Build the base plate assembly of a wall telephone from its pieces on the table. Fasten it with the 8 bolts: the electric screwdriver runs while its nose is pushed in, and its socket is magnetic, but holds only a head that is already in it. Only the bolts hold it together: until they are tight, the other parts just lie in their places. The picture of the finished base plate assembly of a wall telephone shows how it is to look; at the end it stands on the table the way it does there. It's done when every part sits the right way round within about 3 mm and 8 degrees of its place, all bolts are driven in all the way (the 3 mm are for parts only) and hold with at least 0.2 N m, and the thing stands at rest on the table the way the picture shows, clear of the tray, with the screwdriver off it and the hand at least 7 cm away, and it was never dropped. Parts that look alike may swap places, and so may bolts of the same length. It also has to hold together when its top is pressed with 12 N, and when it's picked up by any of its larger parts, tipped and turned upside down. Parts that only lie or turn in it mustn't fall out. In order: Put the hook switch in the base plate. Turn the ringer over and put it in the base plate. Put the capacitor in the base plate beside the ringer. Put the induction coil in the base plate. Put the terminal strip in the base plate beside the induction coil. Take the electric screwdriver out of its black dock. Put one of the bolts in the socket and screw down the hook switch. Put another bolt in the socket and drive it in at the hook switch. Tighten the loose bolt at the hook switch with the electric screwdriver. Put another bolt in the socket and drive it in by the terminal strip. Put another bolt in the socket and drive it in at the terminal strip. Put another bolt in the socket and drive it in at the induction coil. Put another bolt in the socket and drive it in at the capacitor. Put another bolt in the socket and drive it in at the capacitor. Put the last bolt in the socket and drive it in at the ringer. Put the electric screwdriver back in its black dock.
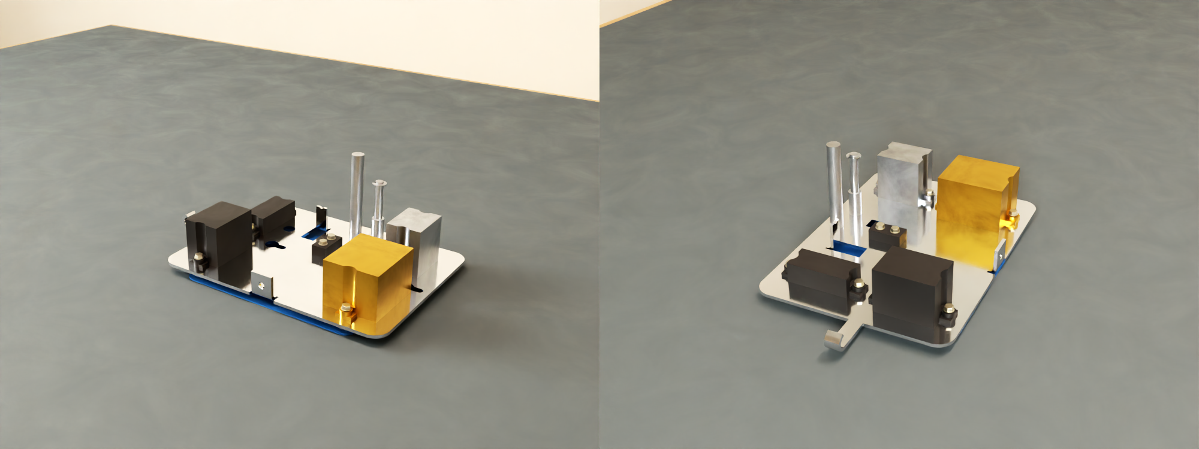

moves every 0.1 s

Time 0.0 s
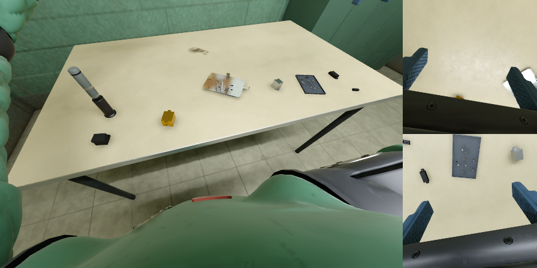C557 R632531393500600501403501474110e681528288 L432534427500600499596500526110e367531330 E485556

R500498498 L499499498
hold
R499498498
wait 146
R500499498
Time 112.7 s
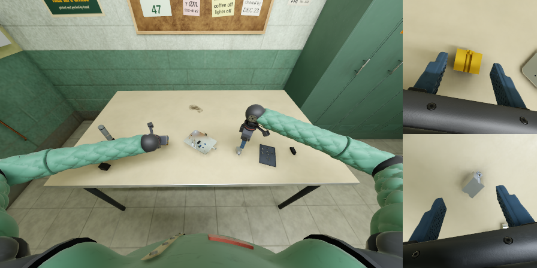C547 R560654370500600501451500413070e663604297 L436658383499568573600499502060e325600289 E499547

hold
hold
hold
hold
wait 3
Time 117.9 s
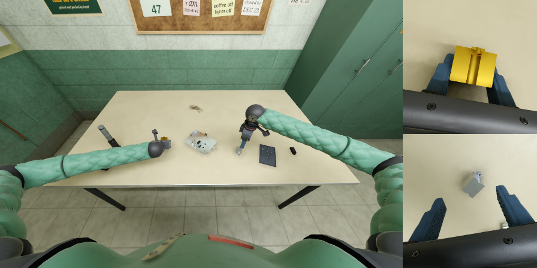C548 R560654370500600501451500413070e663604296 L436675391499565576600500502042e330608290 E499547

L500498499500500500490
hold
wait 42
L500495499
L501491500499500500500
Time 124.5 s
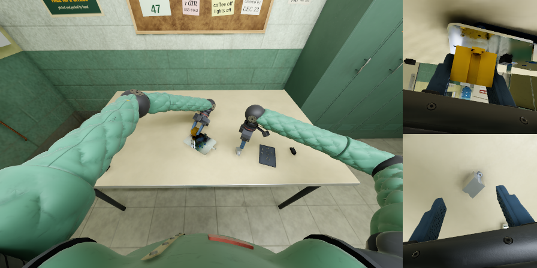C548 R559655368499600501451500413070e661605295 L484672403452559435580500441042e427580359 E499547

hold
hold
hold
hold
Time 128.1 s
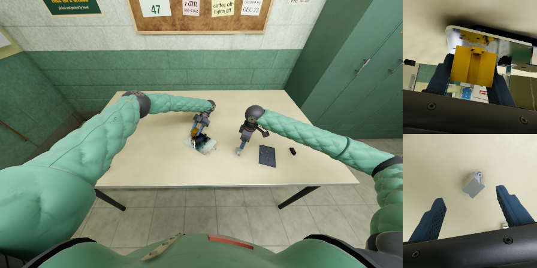C548 R559655368499600501451500413070e662604295 L485672403452560435580500441042e428580359 E499547

L498500497e516501500
L498500498500500500500e516500501
L498501498
L499501499
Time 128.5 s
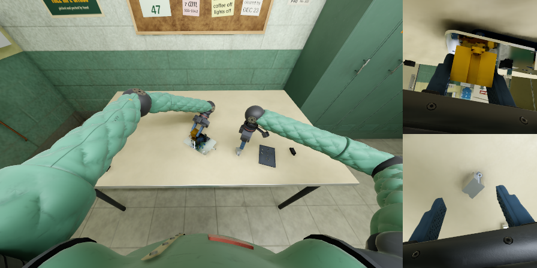C548 R559656368499600501451500413070e662604295 L484674403452559435580500440042e429579360 E499547

L499500499
L499500498
L499499498
L499499499
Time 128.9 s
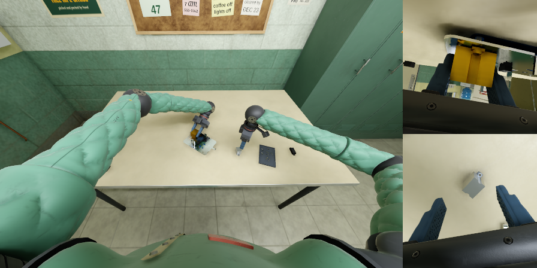C548 R559656368499600501451500413070e662604295 L484675403452560435580500441042e429579360 E499547

L499500500
L500500499
hold
hold
hold
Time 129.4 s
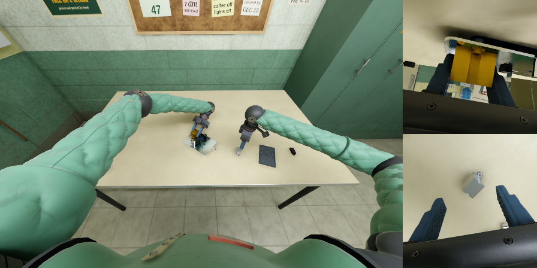C548 R559656369499600501451500413070e662604296 L484675403452559435580500441042e430580360 E499547

hold
hold
hold
hold
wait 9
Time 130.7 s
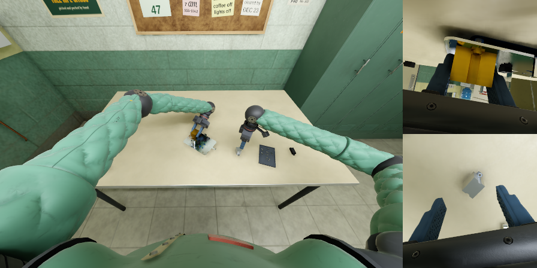C548 R559656369499600501451500413070e662604296 L484675403452559435580500440042e430580360 E499547

hold
hold
hold
hold
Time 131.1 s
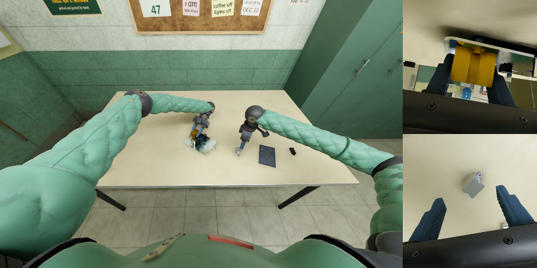C548 R559656369499600501451500413070e662604296 L484675403452559435580500440042e430580360 E499547

hold
hold
hold
hold
hold
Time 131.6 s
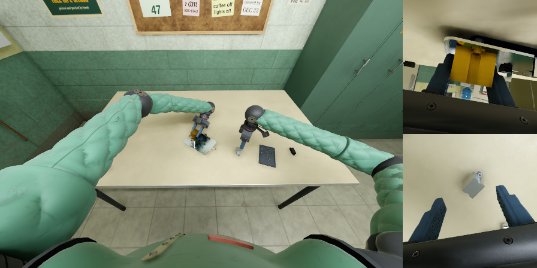C548 R559656369499600501451500413070e662604296 L484675403452559435580500440042e430580360 E499547

hold
hold
hold
hold
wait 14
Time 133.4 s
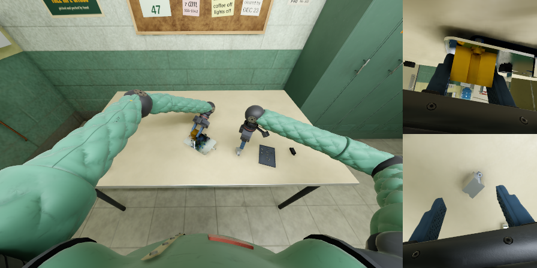C548 R559656369499600501451500413070e662604296 L484675403452559435580500440042e430580360 E499547

hold
hold
hold
hold
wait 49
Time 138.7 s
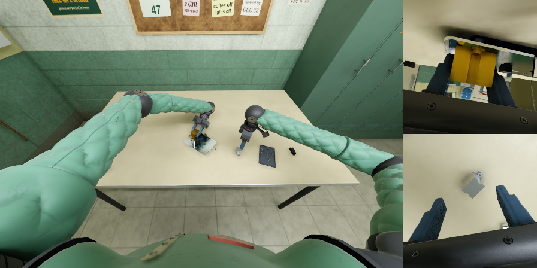C548 R559656369499600501451500413070e662604296 L484675403452559435580500440042e430580360 E499547

hold
hold
hold
hold
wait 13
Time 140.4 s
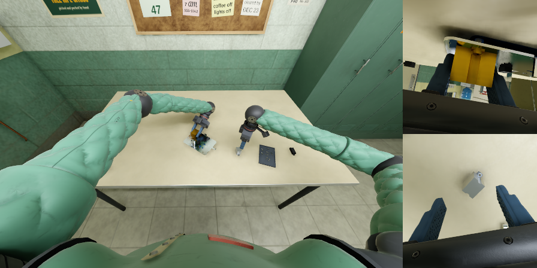C548 R559656369499600501451500413070e662604296 L484675403452559435580500440042e430580360 E499547

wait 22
L499498498
L499498498500500500514
L499498498500500500510
hold
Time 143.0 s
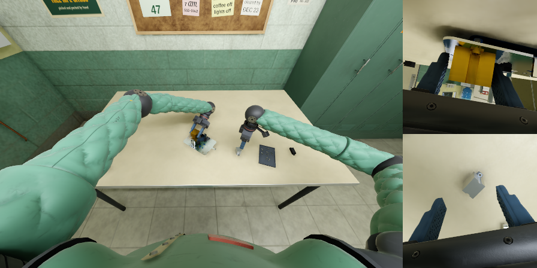C548 R559656369499600501451500413070e662604295 L484675403452559435580500440054e430580360 E499547

hold
R499499499500501500475 L499497499
R498501499500504500500 L500495500
R498503499500509500500 L501491502
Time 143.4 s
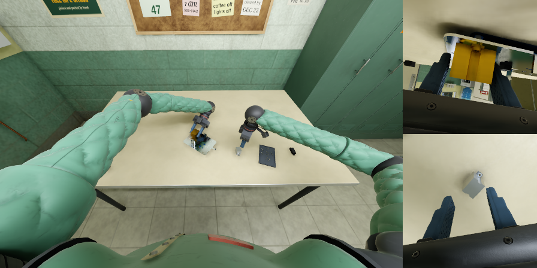C548 R559656369499600501449500414045e662605295 L484675403452559435580500440052e430579360 E499547

R497506499500516500500 L504485504e516498501
R497509499500523500500 L504478504
R496512499500528500500 L502470504e512483503
R495513500500531500500 L495465501500500500518e505473504
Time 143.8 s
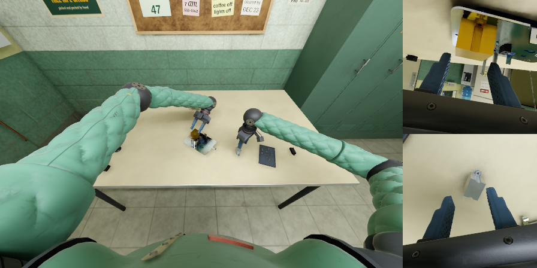C548 R557661369499600500422500438045e660609294 L486665405452559435580500440052e430573361 E499547

R494514500500532499500 L486461495500500499500
R495514500500531499500 L476461488500500498500e473473501
R495512501501529500500 L469463484501501496500
R496509500501523500500 L465467481502503494500
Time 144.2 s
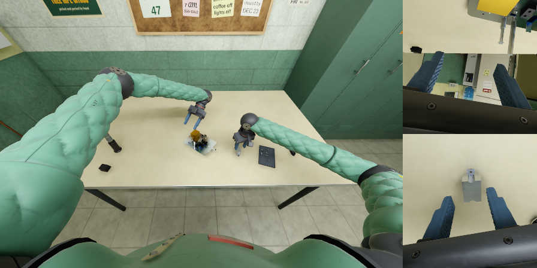C548 R556668370500600501403500477045e657616293 L476651400453562437579498439070e417559361 E499547

R497508499500516500500 L461474480502505491500e449479491
R498502499500508500500e496509503 L459478480503506489500
R499500499500503500500 L456482480503507488500e443483483
Re497506504 L453485479504507487500
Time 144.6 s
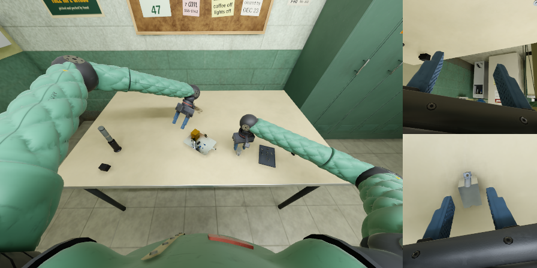C548 R556670370500600500401500488045e656619292 L459643392458572445572489431070e391549355 E499547

L450482479504508487500e440484474
L451489477504508488500
L453487479505508488500e445490469
L454492476505509488500
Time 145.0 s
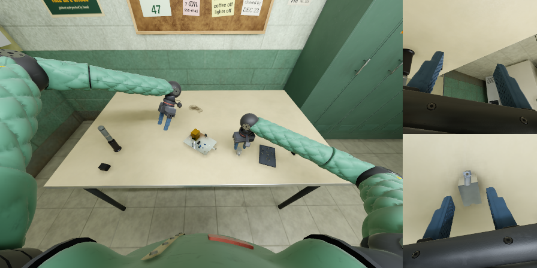C548 R556669370500600500401500488045e657618293 L439637384466583455560482422070e364541342 E499547

L454492475505509489500
L453492475505509489500e448499458
L453492476505510489500
L451494476506510489500
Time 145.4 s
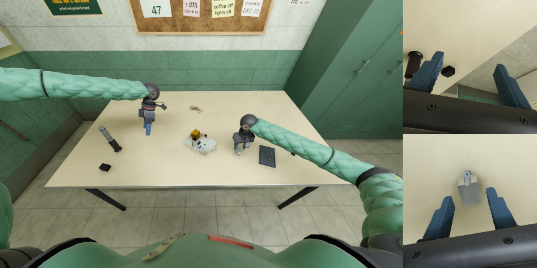C548 R556669370500600500401500488045e657618293 L422634375474590465547480414070e340539323 E499547

L453498476506510490500
L453500477507510490500e458506446
L455503479507510491500
L456504480507510492500
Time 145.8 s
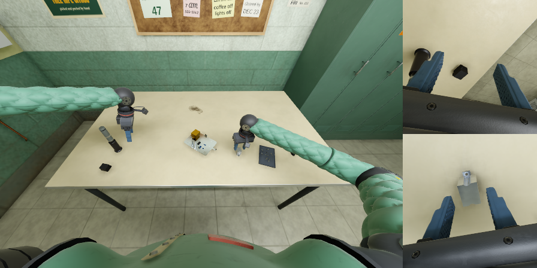C548 R556670371500600500401500488045e657618293 L400636365484596479529484406070e321542298 E499547

L456506479507511492500
L456506479507511492500
L455508478508511492500
L455509477508510493500
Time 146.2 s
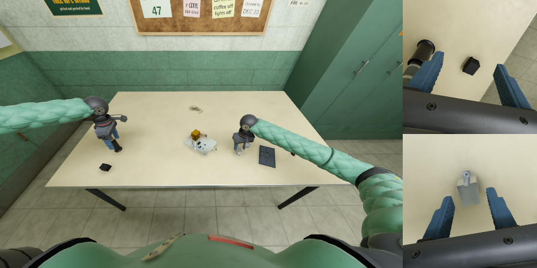C548 R556670371500600500401500488045e657618293 L384639357493599490513491401070e308548270 E499547

L456511476507509494500
L459514477506507495500
L459520478504505497500
L461525480
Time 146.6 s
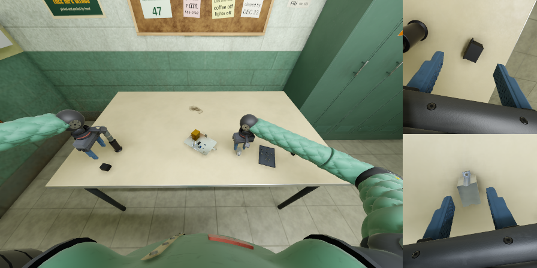C547 R557670371500600500401500488045e657618294 L365645348500600499502499400070e303553245 E499547

L469527485501501500500
L479525488e499507491
L490517493
R501499499 L498508496
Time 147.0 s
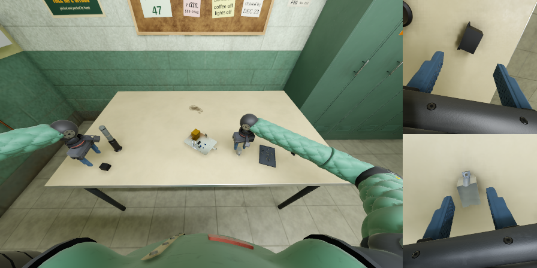C547 R557669371500600500401500488045e657618294 L356655344500600499501499400070e302555238 E499547

hold
hold
hold
L500498499
hold
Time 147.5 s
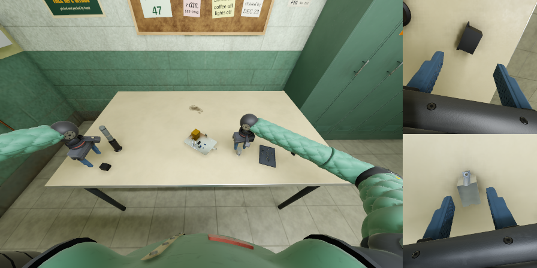C547 R557669371500600500401500488045e657618294 L355656343500600499501499400070e302555238 E499547

hold
hold
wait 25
R501502499
R501506499
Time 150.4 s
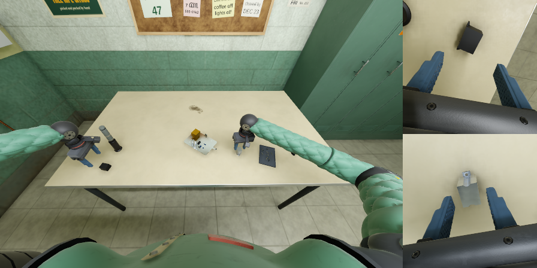C547 R557670371500600500401500488045e657618294 L355656343500600499501499400070e302555238 E499547

R501513500
R501519500
R501519499
R501515499
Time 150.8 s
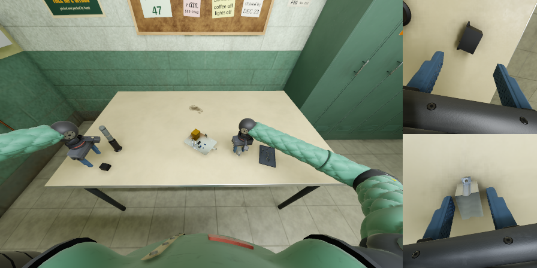C547 R557676371500600500401500488045e656621293 L355656343500600499501499400070e302555238 E499547

R500510499
R500505499
hold
hold
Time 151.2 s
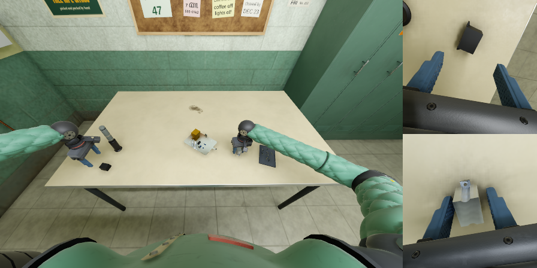C547 R557680371500600500401500488045e656622292 L355656343500600499501499400070e302555238 E499547

R501499499500500500460
R501499499500500500460
R501499500500500500460
R501499500500500500490
R501499500501500500490
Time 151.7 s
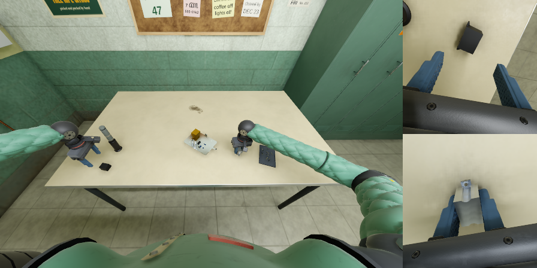C547 R557680371500600500401500488027e656622292 L355656343500600499501499400070e302555238 E499547

R501499499501500500490
hold
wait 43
R500498500
R500496500
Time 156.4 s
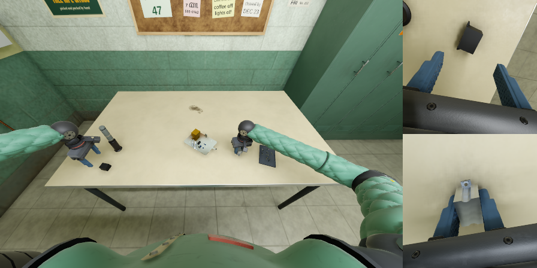C547 R557680371501600501401501488027e656622292 L355656343500600499501499400070e302555238 E499547

R499489500500501501500
R498481501500502500500
R492473503500504500500
R483469504500507500500
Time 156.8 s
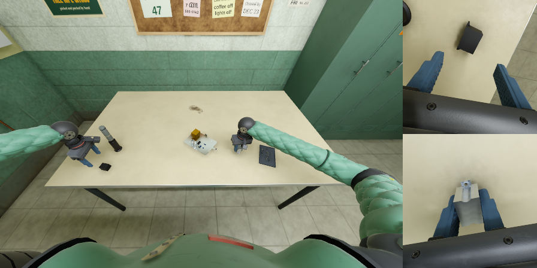C547 R555673372500600501400500491027e655621294 L355656343500600499501499400070e302555237 E499547

R473468508500509500500
R465471512500511500500
R461475514500512500500e465510534
R458479513500512500500
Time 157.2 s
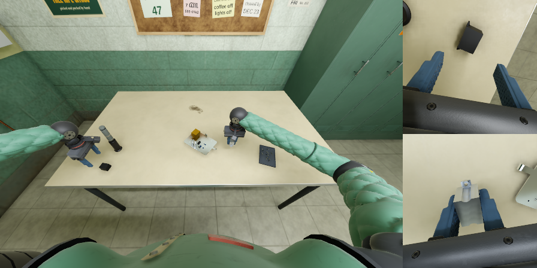C547 R541662377500600500400500506027e644624305 L355656343500600499501499400070e302555237 E499547

R457483513500512500500e461507534
R456487513500512501500e464496536
R454489513501512501500e463496535
R454491512501512501500e463492535
